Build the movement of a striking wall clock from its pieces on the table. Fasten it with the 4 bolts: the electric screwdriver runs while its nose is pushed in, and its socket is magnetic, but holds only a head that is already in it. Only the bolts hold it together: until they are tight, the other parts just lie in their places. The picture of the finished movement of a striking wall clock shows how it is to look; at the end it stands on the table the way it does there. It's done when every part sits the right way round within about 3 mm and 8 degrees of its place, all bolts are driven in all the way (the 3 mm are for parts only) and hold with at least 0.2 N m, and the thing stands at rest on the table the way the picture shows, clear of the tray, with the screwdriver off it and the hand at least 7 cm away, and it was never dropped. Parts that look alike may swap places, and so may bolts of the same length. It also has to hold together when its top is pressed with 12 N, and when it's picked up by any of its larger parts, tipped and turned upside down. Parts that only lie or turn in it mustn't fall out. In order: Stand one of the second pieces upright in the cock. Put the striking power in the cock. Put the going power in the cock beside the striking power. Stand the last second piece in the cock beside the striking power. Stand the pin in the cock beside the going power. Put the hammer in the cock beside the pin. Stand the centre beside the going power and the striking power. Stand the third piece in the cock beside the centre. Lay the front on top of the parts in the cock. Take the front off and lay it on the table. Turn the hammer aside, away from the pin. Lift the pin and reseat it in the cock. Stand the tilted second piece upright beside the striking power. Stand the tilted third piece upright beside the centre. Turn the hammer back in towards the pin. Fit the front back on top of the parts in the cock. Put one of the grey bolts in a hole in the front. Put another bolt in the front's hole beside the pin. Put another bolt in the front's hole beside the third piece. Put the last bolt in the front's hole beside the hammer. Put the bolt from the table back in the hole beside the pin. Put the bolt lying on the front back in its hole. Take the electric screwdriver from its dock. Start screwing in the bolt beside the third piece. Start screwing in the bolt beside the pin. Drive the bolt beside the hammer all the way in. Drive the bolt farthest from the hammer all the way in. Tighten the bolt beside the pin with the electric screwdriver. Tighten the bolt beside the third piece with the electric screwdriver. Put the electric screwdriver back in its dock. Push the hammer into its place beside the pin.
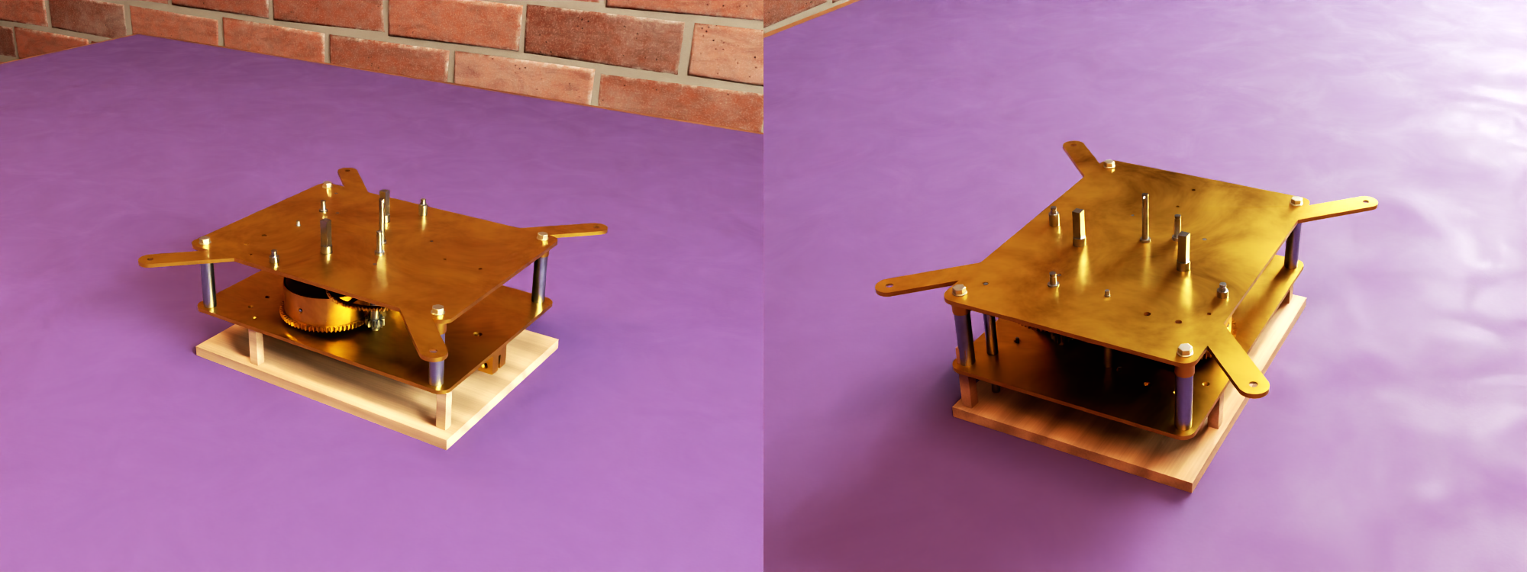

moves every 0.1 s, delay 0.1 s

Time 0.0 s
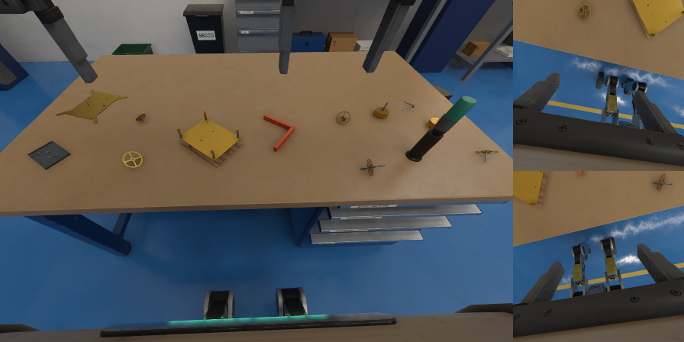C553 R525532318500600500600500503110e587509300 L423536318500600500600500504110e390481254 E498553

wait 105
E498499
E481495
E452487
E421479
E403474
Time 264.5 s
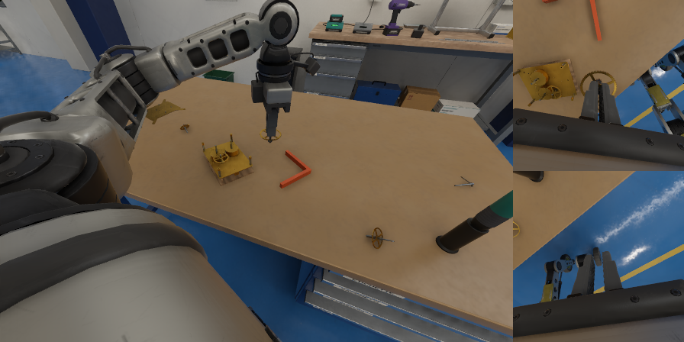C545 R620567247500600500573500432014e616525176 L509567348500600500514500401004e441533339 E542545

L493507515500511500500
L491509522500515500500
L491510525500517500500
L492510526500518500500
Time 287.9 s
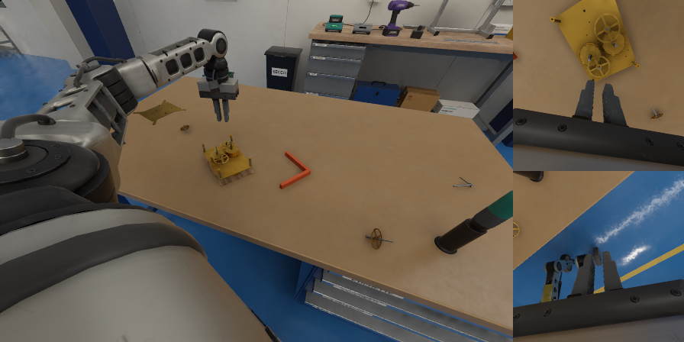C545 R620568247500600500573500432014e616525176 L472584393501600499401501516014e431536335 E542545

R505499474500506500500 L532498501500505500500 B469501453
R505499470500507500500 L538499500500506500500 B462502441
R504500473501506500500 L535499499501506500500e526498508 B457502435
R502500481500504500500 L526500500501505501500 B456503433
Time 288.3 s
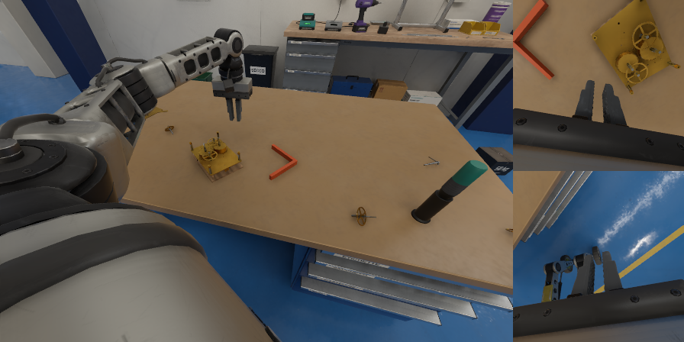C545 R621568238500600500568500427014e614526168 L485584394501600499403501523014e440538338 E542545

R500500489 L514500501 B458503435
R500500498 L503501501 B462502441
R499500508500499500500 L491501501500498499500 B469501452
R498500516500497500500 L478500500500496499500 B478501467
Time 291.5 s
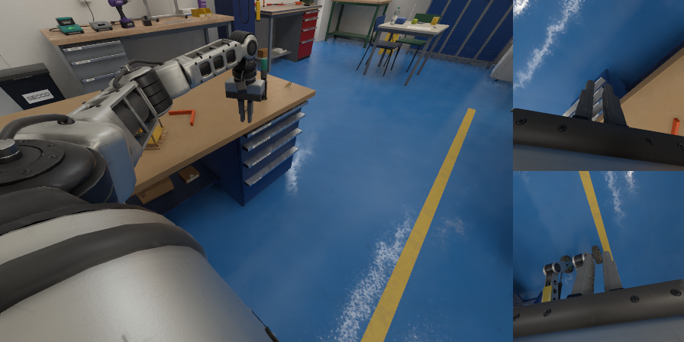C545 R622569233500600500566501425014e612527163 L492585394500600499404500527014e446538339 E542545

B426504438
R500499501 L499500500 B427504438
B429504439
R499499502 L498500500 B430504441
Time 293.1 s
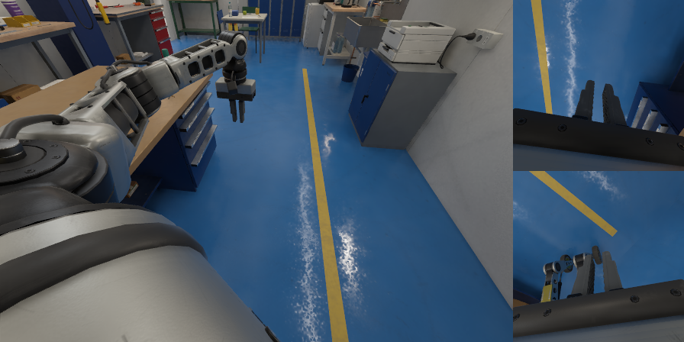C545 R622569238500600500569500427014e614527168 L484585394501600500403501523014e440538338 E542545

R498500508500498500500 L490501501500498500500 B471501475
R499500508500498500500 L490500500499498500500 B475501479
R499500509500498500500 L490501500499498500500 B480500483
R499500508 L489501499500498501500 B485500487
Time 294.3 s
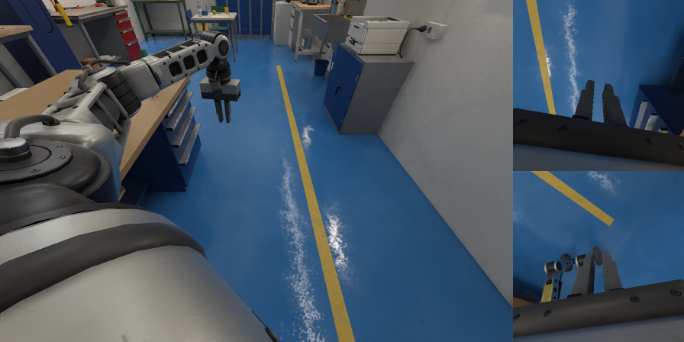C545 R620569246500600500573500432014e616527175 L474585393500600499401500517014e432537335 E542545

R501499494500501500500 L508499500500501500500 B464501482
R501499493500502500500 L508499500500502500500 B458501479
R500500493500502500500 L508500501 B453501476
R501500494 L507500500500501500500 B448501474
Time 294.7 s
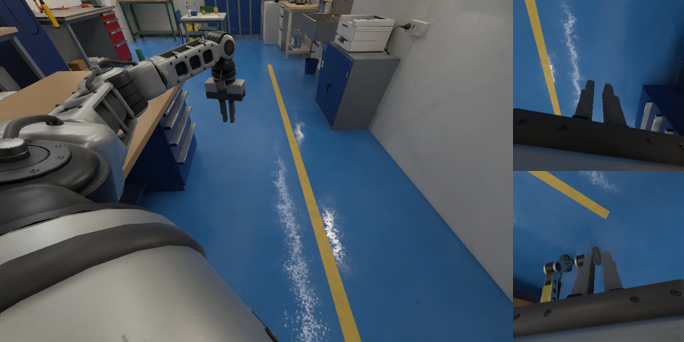C545 R620569244500600500572500430014e613527170 L477585393500600499402500518014e434538335 E542545

R501500495500501500500 L507500500 B444501472
R500499495 L506500500500501500500 B440502470
R501500495500501500500 L505499500 B437502469
R501500496 L504500500500501500500 B434502467
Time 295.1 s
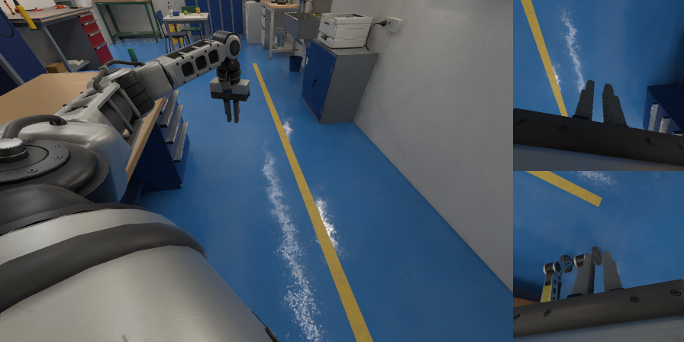C545 R621569241500600500570500429014e615527171 L481585394500600499402500520014e437538337 E542545

R500500497500501500500 L505500500 B432502466
R500500497 L505500500500501499500 B430502465
R500499497 L503500500 B428502464
R500499497 L502500500 B427503463
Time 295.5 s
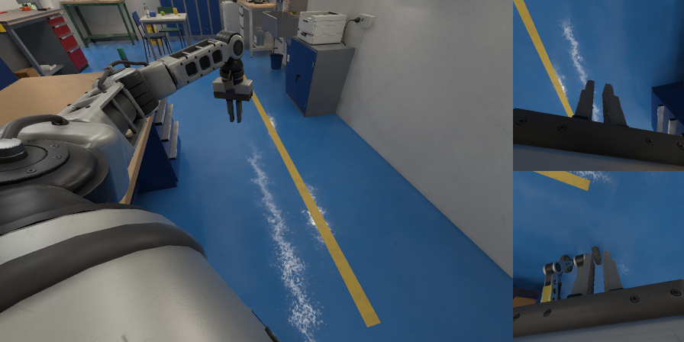C545 R621569240500600500569500428014e611527165 L483585394500600499402500521014e438538336 E542545

B428503464
B429502464
B430502465
R500500501 B431502465
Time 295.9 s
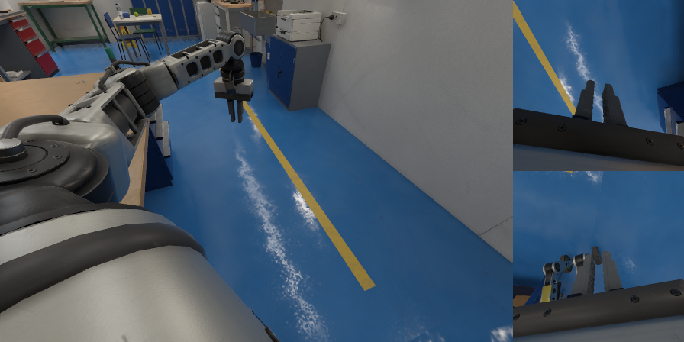C545 R621569239500600500569500428014e614527168 L483585394501600499402501522014e440538338 E542545

R500500502 L498500500 B433502467
R500500503 L497500500 B436502468
R499500503 L496500500 B440502470
R499500504 L495501501500499500500 B444502472
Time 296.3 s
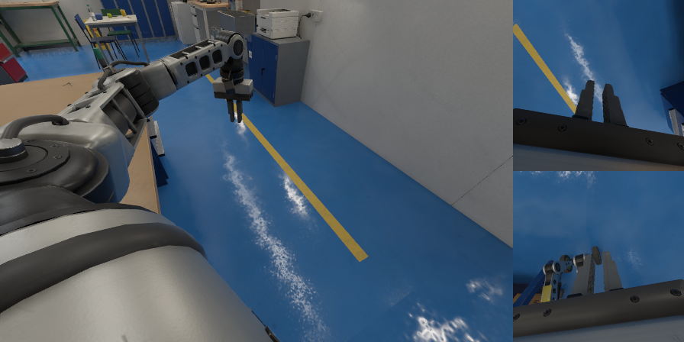C545 R621569240500600500569500428014e614527169 L483585394501600499402501522014e439538338 E542545

R500500504500499500500 L495501501 B448501474
R500501504 L495501500 B452501476
R499501505500499500500 L495500499500499500500 B457501478
R499500506500499500500 L493500500 B463501481
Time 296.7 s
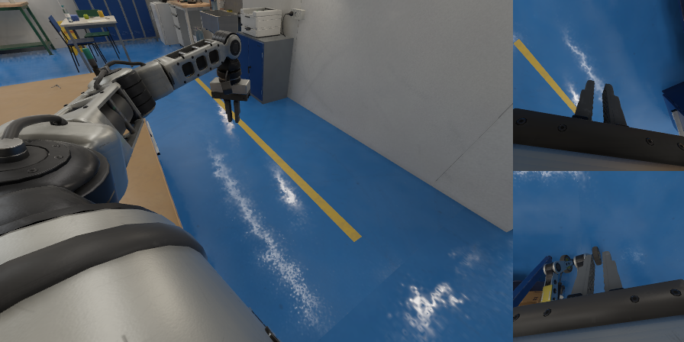C545 R621569241500600500570500429014e615527171 L481585394501600499402501521014e437538337 E542545

R499500506500499500500 L492501501500499500500 B469500485
R499500506500498500500 L492501500500499500500 B475500488
R499500507 L492500500500498500500 B482500491
R499500507500499500500 L492500500 B488500494
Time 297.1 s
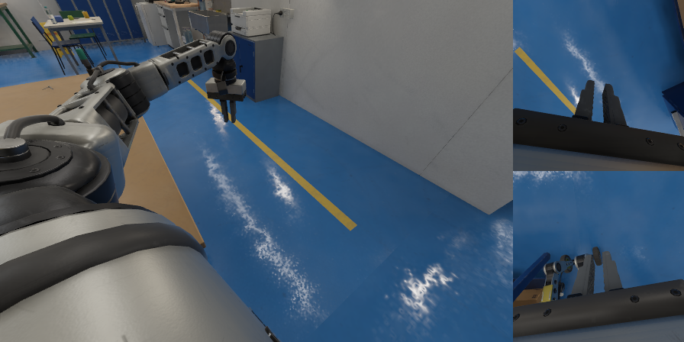C545 R620569243500600500571500430014e615527173 L477585394501600499402501519014e435538336 E542545

R499501507500499500500 L492501500500499500500 B494500497
R499501506500499500500 L493501499500499500500
R499500505500499501500 L494500500 B499500499
R500500503 L496500500500499501500 B498500499
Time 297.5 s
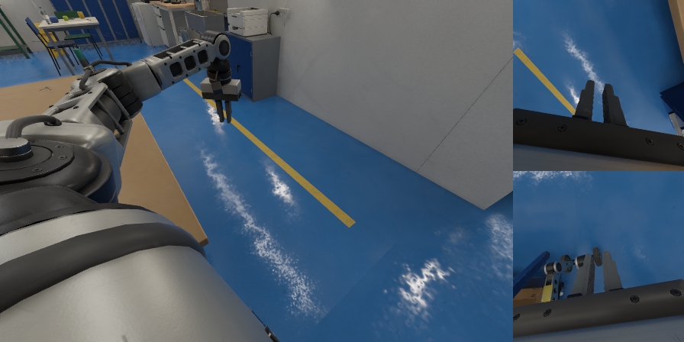C545 R620569246500600500573500431014e616527175 L474585393501600499401501517014e432538335 E542545

B496500498
L500500500500500500500 B495500498
L502500500 B494500497
R500500499 L502500500 B493500497
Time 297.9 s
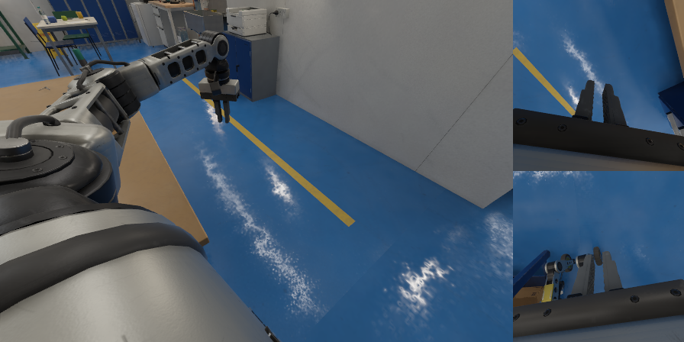C545 R620569247499600500573501432014e616527176 L473585393500600499401500516014e431538335 E542545

L502500500 B492500496
R500500499 B492500496
R500500499 L501500500 B492500495
B491500495
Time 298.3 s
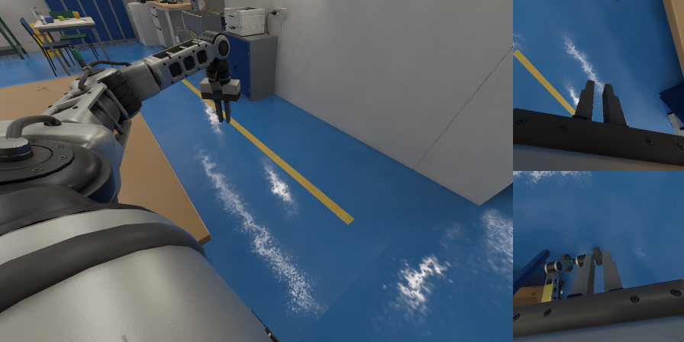C545 R620569246500600500573501432014e616527176 L473585393500600499401500516014e432538335 E542545

R500500499 L501500500 B490500495
B489500495
B489500495
B490500495
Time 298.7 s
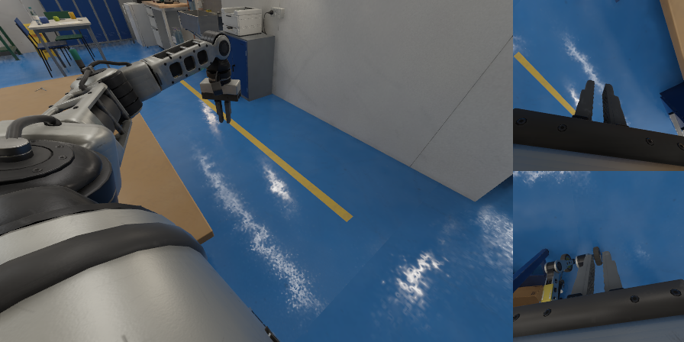C545 R620569246500600500573501432014e616527175 L474585393500600499401500516014e432538335 E542545

B490500495
B490500495
B490500495
B490500495
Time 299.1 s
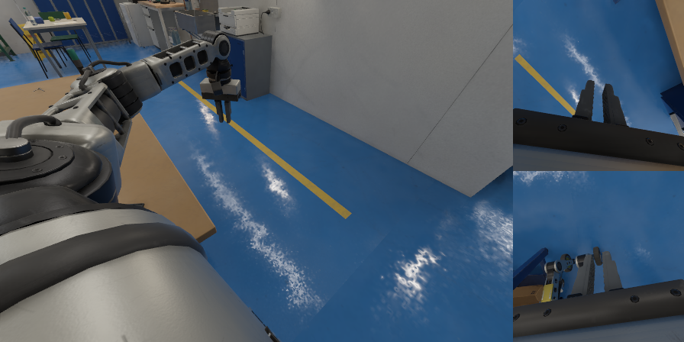C545 R620569246500600500573501432014e616527175 L474585393500600499401500516014e432538335 E542545

B491500495
B491500496
R500500501 B492500496
L499500500 B493500496
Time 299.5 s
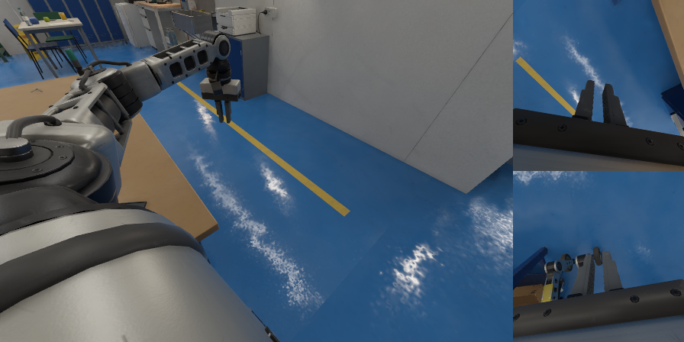C545 R620569246500600500573501432014e616527175 L474585393500600499401500516014e432538335 E542545

R500500501 B494500497
L499500500 B495500498
R500500501 L498500500 B496500498
R500500501 B497500498
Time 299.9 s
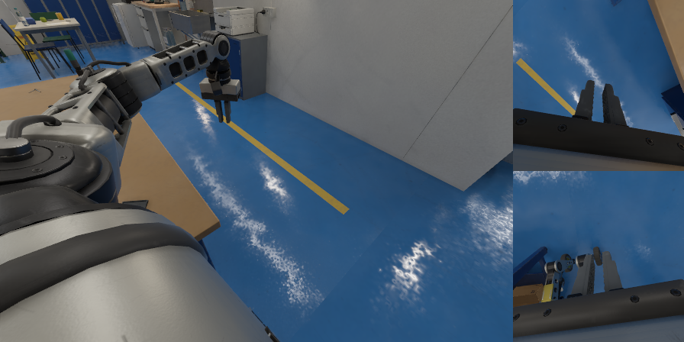C545 R620569247500600500573501432014e616527176 L473585393500600499401500516014e432538335 E542545

R500500501 L499500500 B497500499
R500500501
L498500500
R500500501500499500500
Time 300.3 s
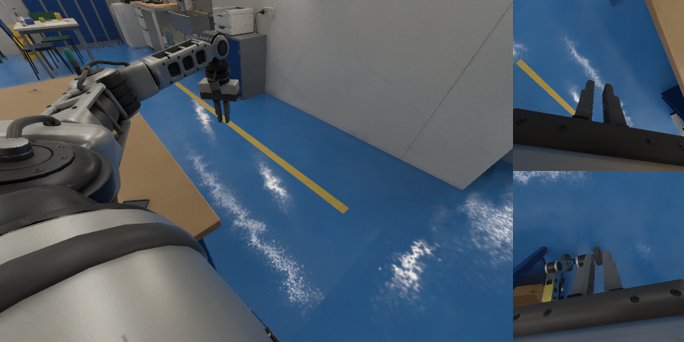C545 R620569247500600500573501432014e616527176 L473585393500600499401500516014e431538335 E542545

L499500500
hold
hold
hold
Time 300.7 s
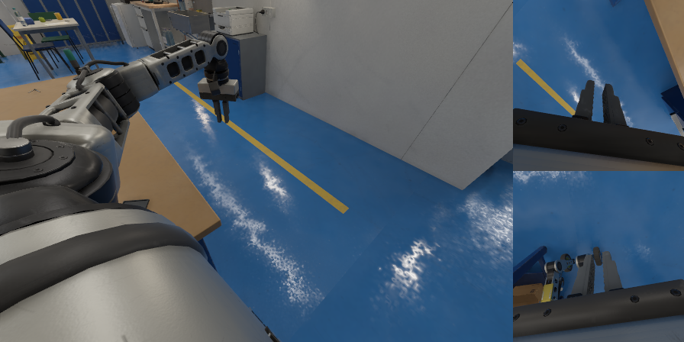C545 R620569247500600500574501432014e616527176 L472585393500600499401500516014e431538335 E542545

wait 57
R500500499 L501500500 B505500496
R501500495500501500500 L507500501500501500500 B518500487
R503501489500503500500 L517501503500503500500 B534499476
R505502485500504501500 L525501504500504500500 B546499467
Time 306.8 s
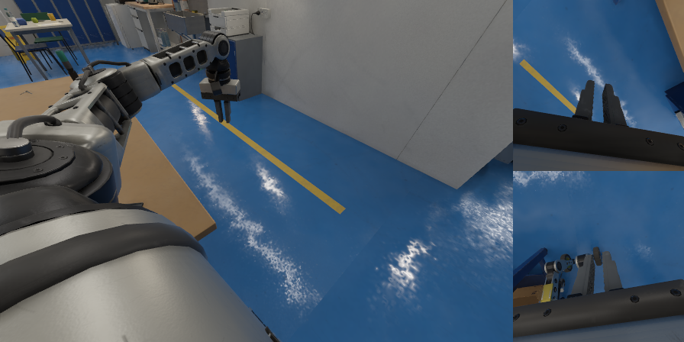C545 R620568245500600501573500431014e616527175 L475585394501600500402501518014e430538334 E543545

R504501485500504501500 L524501503500504501500 B550498463
R502500489 L516500502 B548498465
R500500496 L504499500 B538499472
R499500505500499500500 L491500499500499500500 B523500483
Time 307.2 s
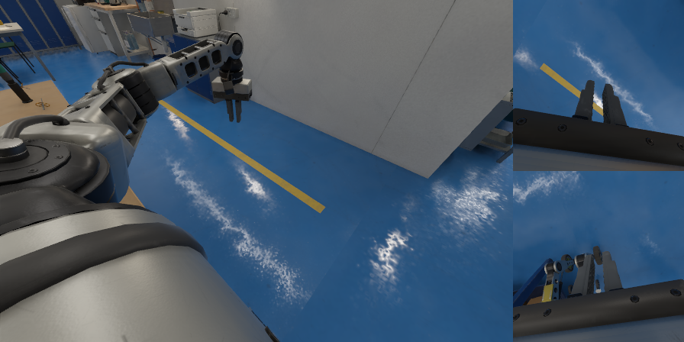C545 R621569240499600501570501428014e613528169 L482585394500600499402500522014e436539335 E542545

R496498513500497499500 L478500497500497499500 B508500494
R495498517500496499500 L473499496500496499500 B502500503
R496499517500496500500 L475499496500496500500 B503500509
R498501516500496500500 L480500498500496500500 B509500514
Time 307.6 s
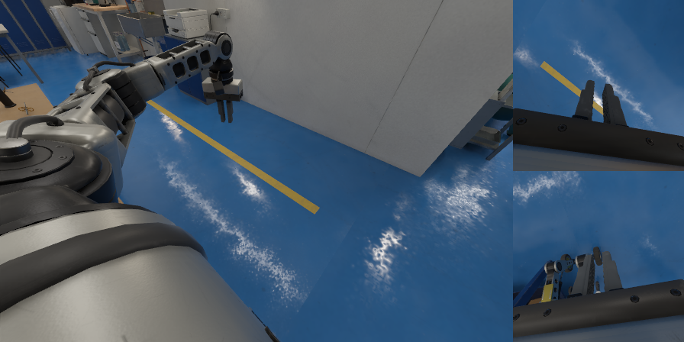C545 R620568246500600501573501431014e616528174 L474585394500600499402500518014e434538336 E542545

R498501513500497500500 L484500498500497500500 B514500518
R498500511500498500500 L486501498500498500500 B518500522
R498500509500498500500 L488501498500498500500 B521501527
R498500509500498500500 L488500498500498500500 B524501532
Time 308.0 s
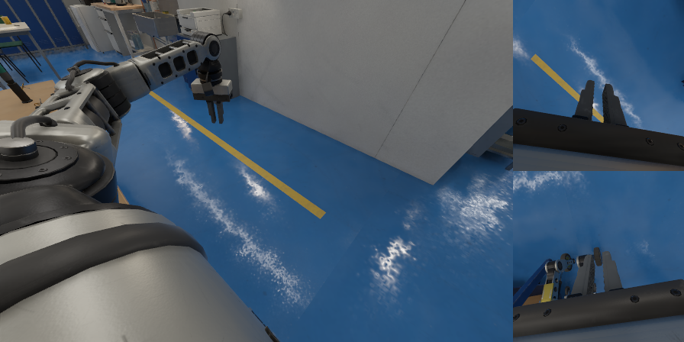C545 R619569251499600500576501435014e616528178 L467585392500600500401500513014e428537333 E542545

R498500510500498500500 L487500498500498500500 B527501536
R498500509500498500500 L488500498500498500500 B530501541
R498501508500498500500 L489500498500498500500 B533501545
R498500509500498500500 L488500498499498500500 B536501549
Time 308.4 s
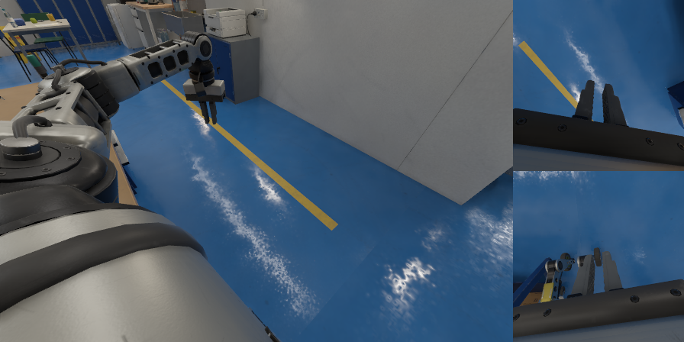C545 R618569255499600500578501437014e615528180 L461585391500600500401500510014e424536331 E542545

R498500508500498500500 L489500498499498500500 B539502553
R498500508500498500500 L490501498500498500500 B542503557
R498500508500498500500 L490501498500498500500 B544503560
R498500507 L490500497500498500500 B547502563
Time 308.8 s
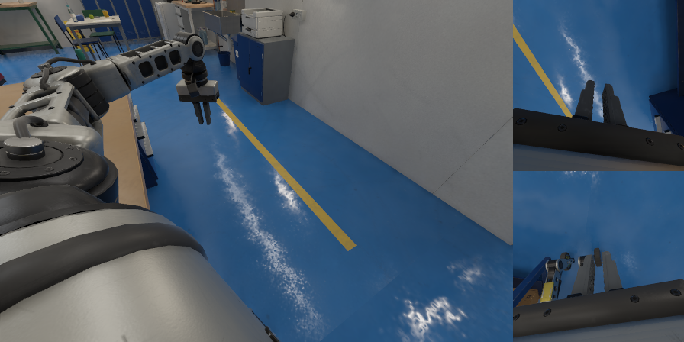C545 R617569258499600500580501439014e615528182 L457585390500600500400500507014e421535329 E542545

R498500506500499500500 L491500497 B549503566
R499500506500498500500 L492500498500499500500 B551503570
R498500507500498499500 L492501498500498500500 B553504573
R498500506 L492501498 B555504575
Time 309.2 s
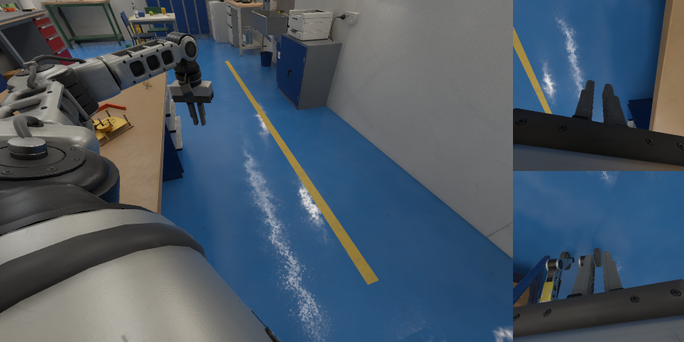C545 R616569261499600500581501441014e615528184 L453585389500600500400500505014e418534327 E542545

R498500505500499500500 L493500498499499500500 B557504577
R499500504 L494500498499499500500 B559504579
R499500504500499500500 L495500498500499500500 B560504581
R499500504 L495501499500499500500 B560505583
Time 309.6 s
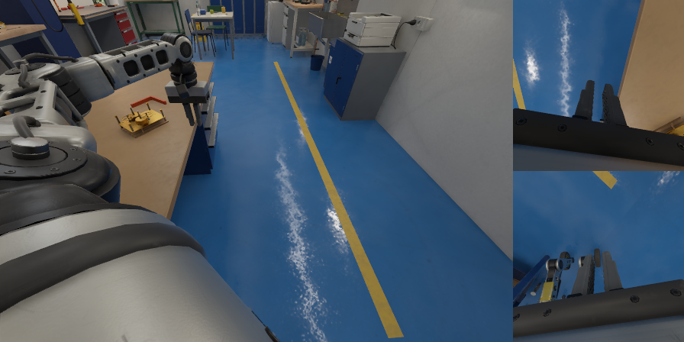C545 R616569263499600500582501442014e615528186 L450585388500600499400500503014e416533326 E542545

R498500504500499500500 L494500499 B561505584
L495500499500499500500 B562505584
R500500502 L498501499 B563505585
R500500502 L498501499 B564505586
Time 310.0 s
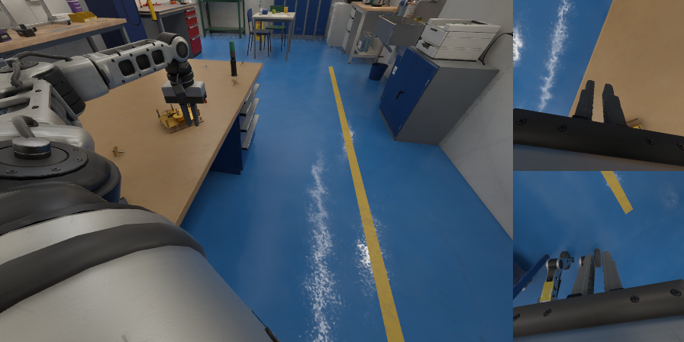C545 R615569264499600500582501443014e614528187 L448585388500600500400500502014e415532324 E542545

R499500502500499499500 B564505587
R499500501 L498500500 B563505586
L499500500 B562505585
L500500500 B562505585
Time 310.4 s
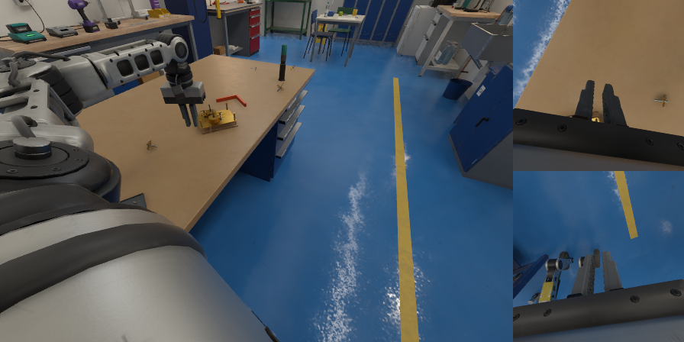C545 R615569265500600500583500444014e614528188 L447585387500600500400500502014e414532324 E542545

R500499499 L501500501 B562505584
L502500501 B561504583
R500500498 L502500501 B560504582
R500500497501501500500 L503500501500501500500 B559504580
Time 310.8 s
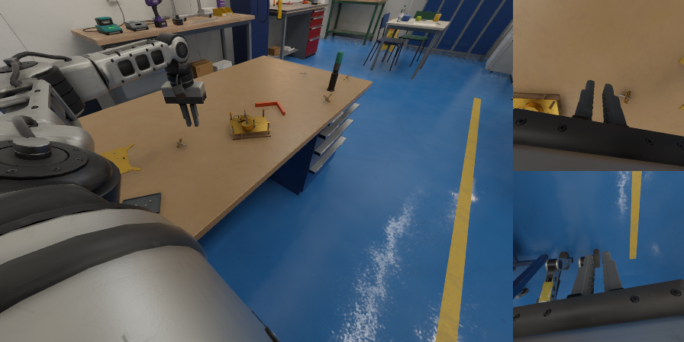C545 R615569265500600500583500444014e615527188 L448585387500600500400500502014e414532324 E542545

R501500498 L503500502 B557504578
R501500497500501500500e500496497 L504500502 B556504575
R500500496 L505500501500501500500 B554504573
R501500496500501500500 L506501502 B552503570
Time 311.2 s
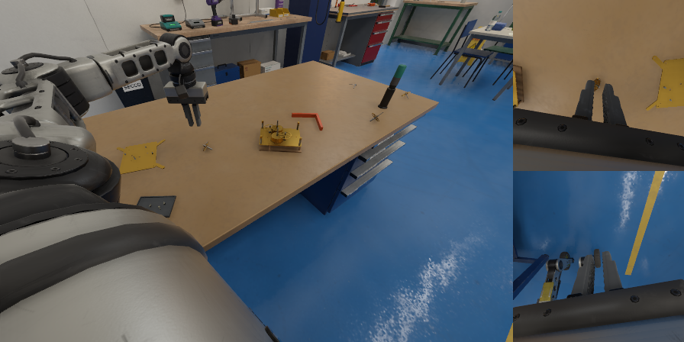C545 R616570263500600500582501443014e615528187 L450586388500600500400500503014e415533325 E542545

R501500495 L506501502500501500500 B549503568
R501499495500501500500 L506499502500501500500 B547503565
R501499495500502500500 L506500502500502500500 B545503561
R501500494 L508500502 B543502557
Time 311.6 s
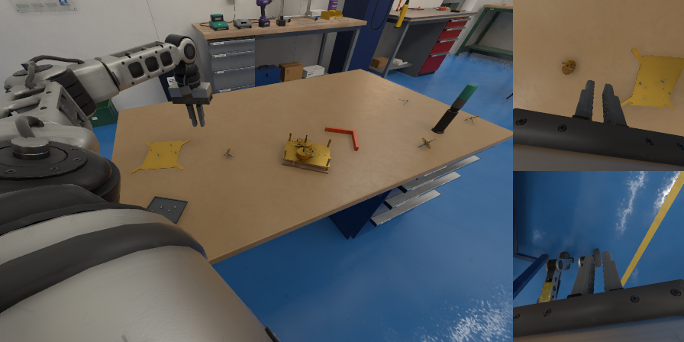C545 R616570261499600500581501442014e615528186 L452586389500600499400500505014e417534327 E542545

R502500493500502500500 L510500502500501500500 B540502554
R502500493 L509500502500502500500 B537501550
R501500493500502500500 L508500503 B534501546
R502500492 L510500503500502500500 B531501542
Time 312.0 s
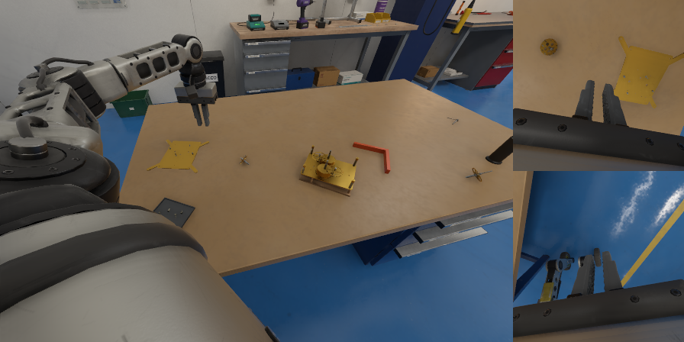C545 R617570258499600500580501440014e616528184 L456586390500600499400500507014e420535328 E542545

R502500492500502500500 L511500503 B527501538
R501500493 L510500502500502500500 B524501533
R501500492500502499500 L511499502500502500500 B521501528
R502500491500502500500 L512499503500502500500 B518500524
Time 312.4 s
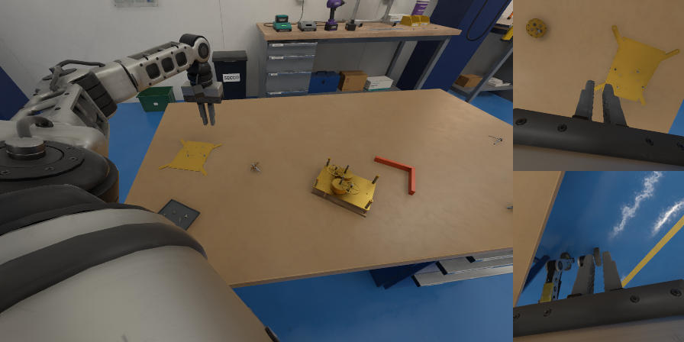C545 R618570255499600500578501437014e616528182 L461586391500600499401500510014e423536330 E542545

R502500491500502500500 L513500502500502500500 B514500519
R502500490500502500500 L512500501500502500500 B511500515
R502499490500502500500 L512500502500502500500 B507500510
R502499491500502500500 L512500502500502500500
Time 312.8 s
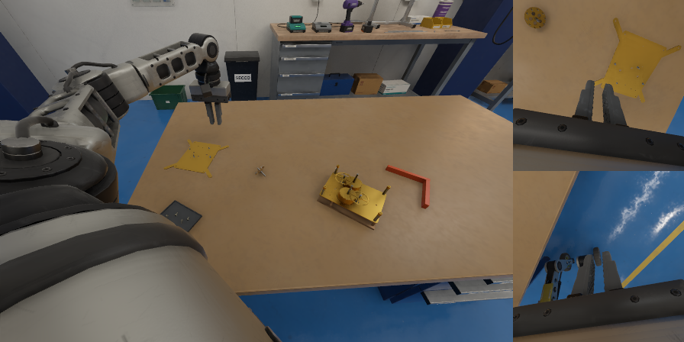C545 R619570251500600500576500435014e617528180 L466586392500600499401500513014e427538332 E542545

R502500491500503500500 L513500501500502500500
R501500491 L511499501501502500500
R501500495 L507500501
hold
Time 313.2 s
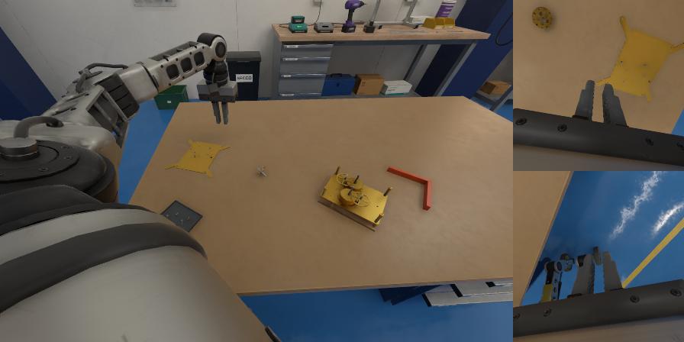C545 R619570247500600500574500433014e616528177 L472586393500600500401500516014e430539334 E542545

hold
hold
hold
R500500500
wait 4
L501501499499495499500
L502503498499489498504
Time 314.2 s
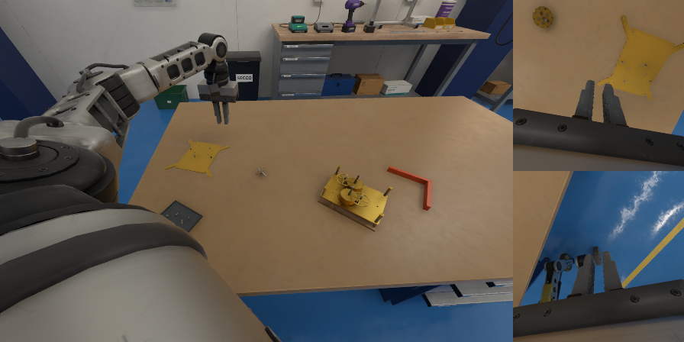C545 R620570247500600500574500433014e616528177 L472586393500600500401500515014e431539334 E542545

L503504498498486498500
L502503498498485497500
L503502498497484497500
L503503498497482497500
